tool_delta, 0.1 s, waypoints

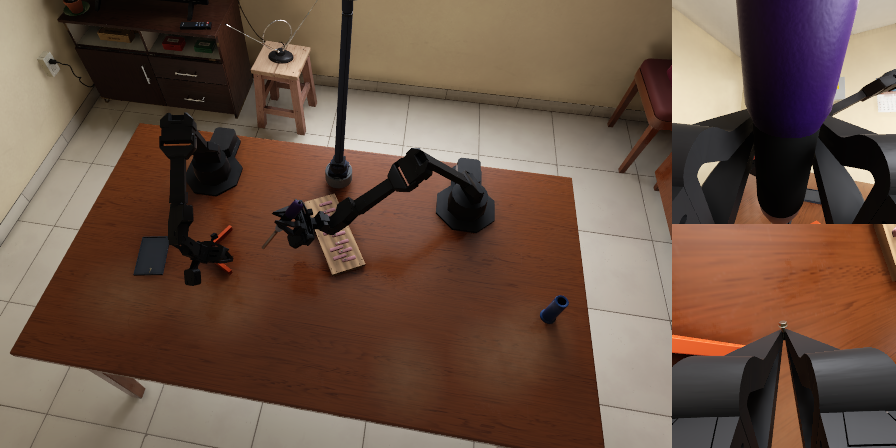R -353 1332 746, 55 83 14, 81 -48 -33, 2. L -184 1152 784, -78 -57 -24, -30 0 95, 29. Camera 1395, -1 83 55, 100 1 0

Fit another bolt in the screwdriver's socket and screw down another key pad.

R510526513495507543498 L500500500500499500490
